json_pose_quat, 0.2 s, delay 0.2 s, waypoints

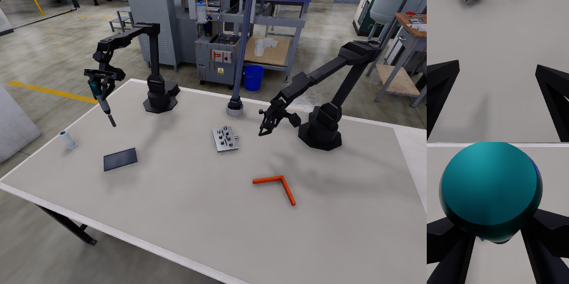R 456 -449 291, 67 6 -74, 9 -100 0, 31. L 238 192 113, 1 -32 -95, -100 0 -1, 66. Camera 967 231 738, -66 -25 -71, -34 94 -2
{"right": {"position": [0.456, -0.449, 0.291], "rotation": [0.015, -0.933, -0.040, -0.357], "gripper": 0.031}, "left": {"position": [0.238, 0.192, 0.113], "rotation": [0.110, 0.699, -0.697, 0.116], "gripper": 0.066}}

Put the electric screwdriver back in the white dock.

{"right": {"position": [0.468, -0.479, 0.290], "rotation": [0.008, -0.934, -0.019, -0.356], "gripper": 0.026}, "left": {"rotation": [0.112, 0.701, -0.695, 0.110]}}
